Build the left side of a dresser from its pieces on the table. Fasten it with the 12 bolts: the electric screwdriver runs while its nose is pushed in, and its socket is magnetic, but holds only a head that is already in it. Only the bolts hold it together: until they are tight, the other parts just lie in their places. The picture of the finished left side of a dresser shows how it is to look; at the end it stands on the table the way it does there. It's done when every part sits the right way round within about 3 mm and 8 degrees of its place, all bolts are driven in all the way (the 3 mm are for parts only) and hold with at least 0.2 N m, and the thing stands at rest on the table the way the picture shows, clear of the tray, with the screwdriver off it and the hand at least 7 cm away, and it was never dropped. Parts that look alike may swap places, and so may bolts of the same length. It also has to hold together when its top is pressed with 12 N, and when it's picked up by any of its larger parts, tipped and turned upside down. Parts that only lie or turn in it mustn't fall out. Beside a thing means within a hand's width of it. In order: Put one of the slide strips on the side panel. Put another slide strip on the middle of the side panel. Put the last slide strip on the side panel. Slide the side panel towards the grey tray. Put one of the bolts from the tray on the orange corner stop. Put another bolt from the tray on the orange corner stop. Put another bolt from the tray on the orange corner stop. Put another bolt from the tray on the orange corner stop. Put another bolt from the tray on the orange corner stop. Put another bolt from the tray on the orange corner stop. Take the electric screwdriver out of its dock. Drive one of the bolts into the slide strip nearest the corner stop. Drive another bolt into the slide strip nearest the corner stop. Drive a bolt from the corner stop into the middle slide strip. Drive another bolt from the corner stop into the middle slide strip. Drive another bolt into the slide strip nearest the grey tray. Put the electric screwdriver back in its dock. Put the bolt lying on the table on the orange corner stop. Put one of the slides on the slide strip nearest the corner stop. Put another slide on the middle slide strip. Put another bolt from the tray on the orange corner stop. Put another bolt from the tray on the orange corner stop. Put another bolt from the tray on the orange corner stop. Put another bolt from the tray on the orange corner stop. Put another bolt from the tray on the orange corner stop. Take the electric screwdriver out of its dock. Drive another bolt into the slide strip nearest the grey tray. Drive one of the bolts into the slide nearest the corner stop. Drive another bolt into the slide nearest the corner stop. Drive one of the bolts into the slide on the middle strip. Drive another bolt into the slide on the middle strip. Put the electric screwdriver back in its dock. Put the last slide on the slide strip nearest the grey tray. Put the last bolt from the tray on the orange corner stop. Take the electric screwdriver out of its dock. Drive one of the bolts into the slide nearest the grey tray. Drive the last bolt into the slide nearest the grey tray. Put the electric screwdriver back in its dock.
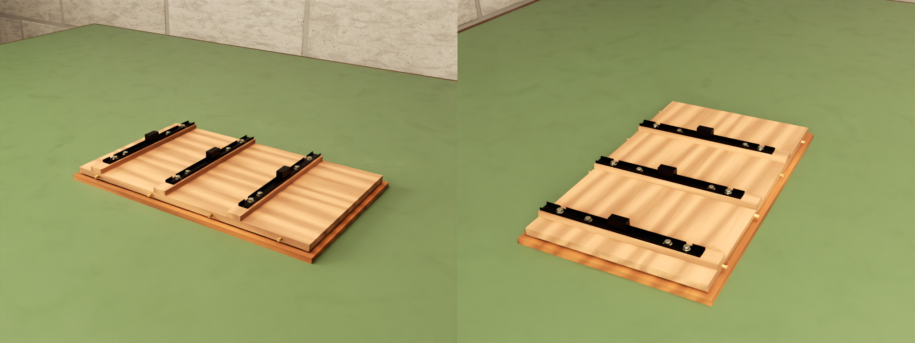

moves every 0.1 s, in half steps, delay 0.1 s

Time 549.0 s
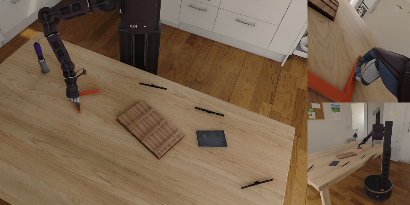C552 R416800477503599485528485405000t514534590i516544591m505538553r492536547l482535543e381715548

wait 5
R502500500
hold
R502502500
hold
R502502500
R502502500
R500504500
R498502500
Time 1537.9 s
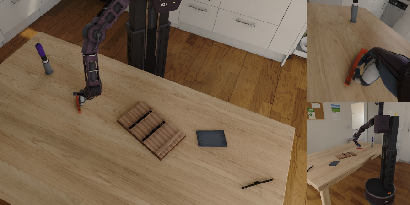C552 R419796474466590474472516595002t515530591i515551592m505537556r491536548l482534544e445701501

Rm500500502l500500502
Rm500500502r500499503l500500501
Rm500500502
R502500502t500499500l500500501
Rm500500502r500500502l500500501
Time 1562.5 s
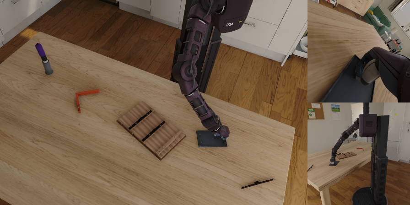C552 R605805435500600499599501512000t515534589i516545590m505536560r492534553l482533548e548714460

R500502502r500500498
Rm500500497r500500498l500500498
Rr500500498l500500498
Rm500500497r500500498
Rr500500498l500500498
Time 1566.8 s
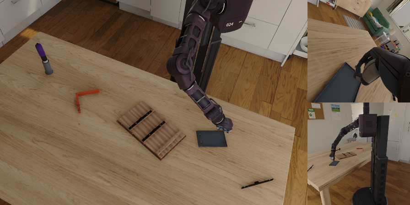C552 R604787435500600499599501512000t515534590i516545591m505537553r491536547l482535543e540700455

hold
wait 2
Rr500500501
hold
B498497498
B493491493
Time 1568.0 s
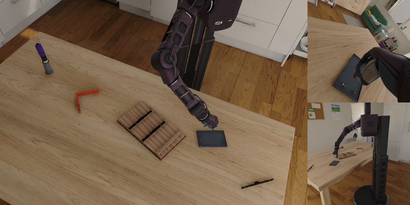C552 R583786438499600499600501506000t515534590i516545591m505537553r491536548l482535543e523698460

B461452463
B458448461
B457446459
B455444458
B455444458
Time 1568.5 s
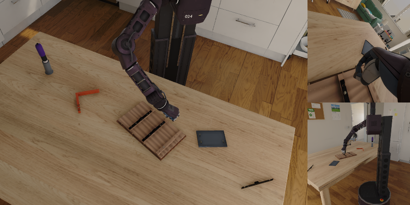C552 R535786450499600499600500492000t515534590i516545591m505537553r491536548l482535543e480698479

B455445458
B457447459
B459450462
B462454465
B466458469
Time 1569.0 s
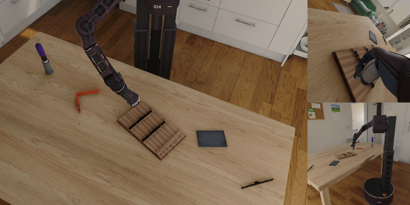C552 R486786470499600499597500478000t515534590i516545591m505537553r491536548l482535543e436698507

B472464473
B477470478
B483478483
B489485489
B494493495
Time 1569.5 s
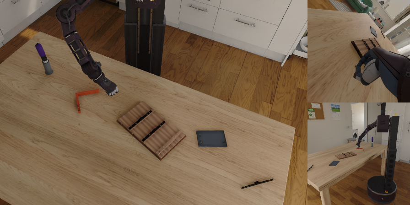C552 R459786485499600499595500469000t515534590i516545591m505537553r491536548l482535543e410698528

hold
hold
hold
hold
Rt501502500
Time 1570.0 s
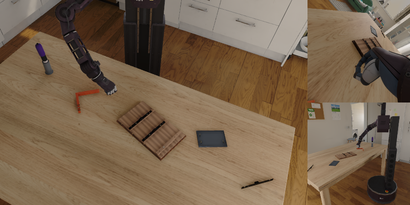C552 R459786486499600500595501469000t515534590i516545591m505537553r491536548l482535543e408698530

hold
Rt501501500m500500501
Rt500502499
Rt500503499i501495497
Rm500500499r500500499
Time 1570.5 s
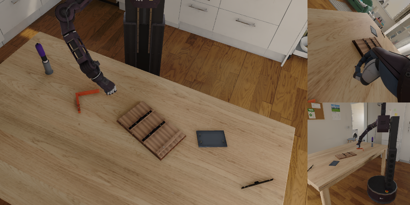C552 R458786486499600500595501469000t515534590i516545591m505537554r491536548l482535543e408698530

hold
Rr500501499
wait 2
Rm500501500
hold
R494500500500506500500
R478502496498516498500
R456506493498528496500
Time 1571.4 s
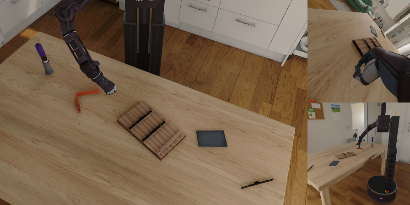C552 R458786486499600499595501469000t515534590i516544591m505538553r491536547l482535543e408698530

R435508489496540494500
R423510486496550494500
R415510486494556494500
R413510483492560493500
R409510483492560493500
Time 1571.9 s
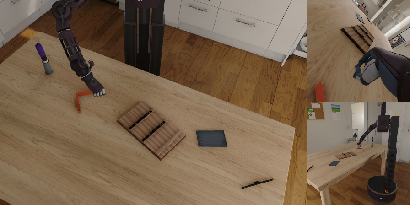C552 R443788483504600497579495439000t515534590i516544591m505538553r491536547l482535543e402700539

R413508485492558495500
R419506488492552495500
R429506489492548497500
R437506489492542497500
R453512490494532500500
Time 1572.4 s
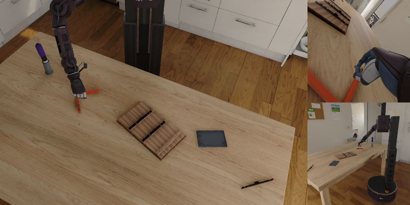C552 R422791479505599489543488410000t515534590i516544591m505538553r491536547l482535543e398703549

R472524494496520500500
R492530497
R502528502
R502518502
hold
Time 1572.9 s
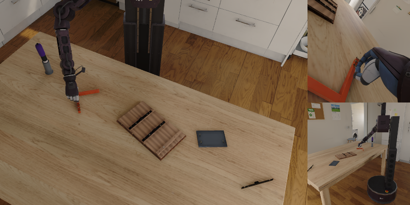C552 R415796477504599485528485405000t515534590i516544591m505538553r491536547l482535543e401710552

R502502500
hold
hold
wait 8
R504504500t499503499
R504508500
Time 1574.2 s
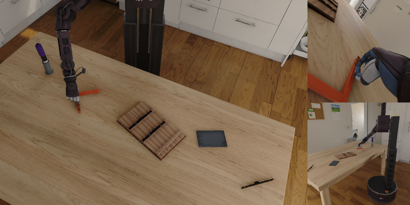C552 R415797477504599485528485405000t515534590i516544591m505538553r491536547l482535543e401712553

R504510502500502500500
R502508502
R504506500t500503499
R504504498
hold
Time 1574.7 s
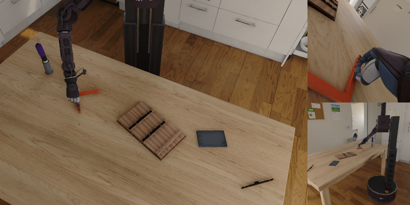C552 R416799477504599485527485405000t514534590i516544591m505538553r491536547l482535543e403714553

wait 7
R502500502
hold
R502502500
hold
R502502500
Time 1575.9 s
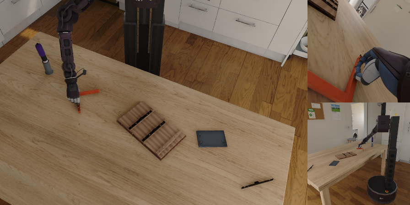C552 R416800477504599485527485405000t515534590i516544591m505538553r491536547l482535543e403714553

R500502500
R498502500
R496500500
R496500500
hold
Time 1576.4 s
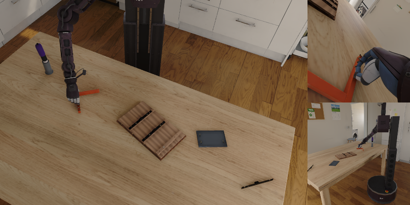C552 R415800477504599485527485405000t515534590i516544591m505538553r491536547l482535543e404715553

hold
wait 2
Ri501495496
hold
hold
Rt500502500i500496497
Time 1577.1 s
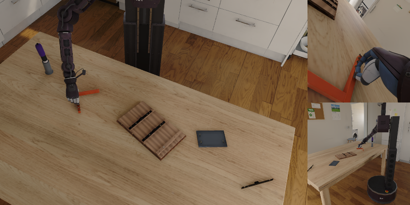C552 R415800477504599485527485405000t515534590i516545591m505538553r491536547l482535543e404715553

Rt500501500i500498499
Rt500499500i500501500
Rt500497500i500503500
Rt500496500i500503500
hold
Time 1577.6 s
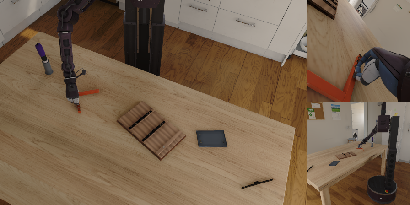C552 R415800477503599485527485405000t515534590i516546591m506538553r491536547l482535543e404715553

hold
hold
Rt500497501
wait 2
R502492500t499497502
R500484500
R494476500t500499501i500501500m500500501r500500501l500500501
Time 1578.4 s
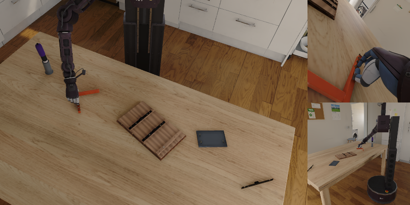C552 R415800477503599485527485405001t515529590i516548591m506538553r491536547l482535543e403714553

R488472501t500501500m500499504r500498503l500500502
R484474501i499502501m500498506r500497504l500499502
R486480501m500499506r500499504l501498505
R492486499m500500505r500500503
Rm500500504r500500503l500500503
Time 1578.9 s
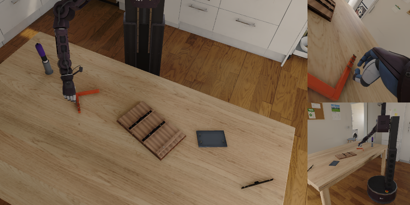C552 R411794477503599485527485405001t515529590i515550592m506536559r491534551l482533547e400709553

Rm500500502l500500502
R502500502m500500502r500500502
Rr500500502
Rl500500501
hold
R502498500
hold
Rt500499500
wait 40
R502498500
R502490500
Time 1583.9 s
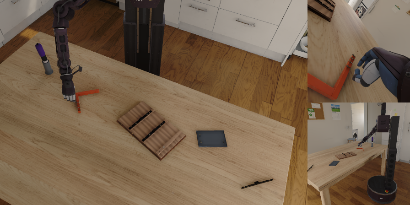C552 R411794477504599485527485405002t514529590i515550592m506537562r492534555l482533550e399709553

R502480498
R502472500
R502468500
R502470502
R502474500
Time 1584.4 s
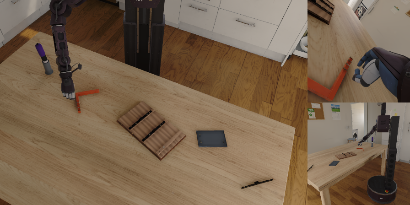C552 R411789477503599485527485405002t514529590i515550592m506537562r492534555l482533550e397704553

R502484500
hold
hold
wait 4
B502504500
B505511500
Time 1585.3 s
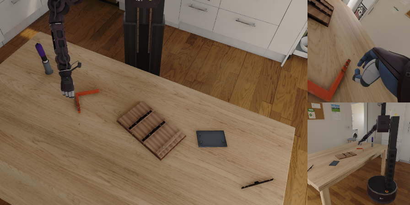C552 R411786477504599485527485405002t514529590i515550592m506537562r492534555l482533550e395701552

B509520500
B512528500
B516535500
B519542500
B522549500
